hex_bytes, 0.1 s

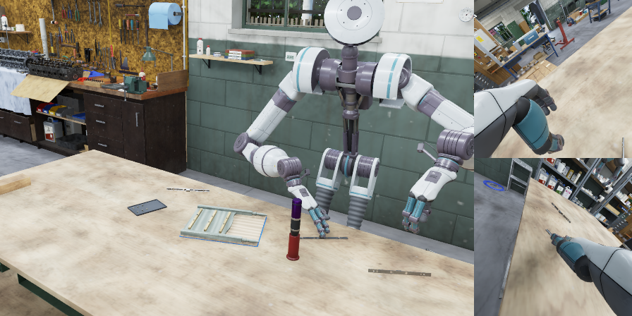R 312 846 1595, 0 100 1, 47 1 -88, 35, tips 72 128 92, 38 177 120, 6 189 126. L 550 575 1119, 1 100 3, 72 -3 69, 57, tips 22 -19 153, 33 -96 155, 9 -96 155. Base. Camera 1608, 1 33 94, 100 -3 0

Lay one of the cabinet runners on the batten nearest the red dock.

8098007BC800800800B55800800800800800800800800800800800800800800800862800800800800800800800800800800800800
